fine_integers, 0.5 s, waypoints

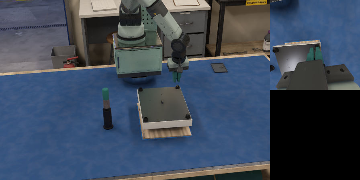R 314 158 147, -22 -1 -98, -6 100 1, 9. Camera 1823 -196 1024, -85 8 -52, 11 99 -3
31427,15810,14685,880,-29196,-8,850

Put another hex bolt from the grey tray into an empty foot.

32480,3345,14762,-1963,-27828,-374,736
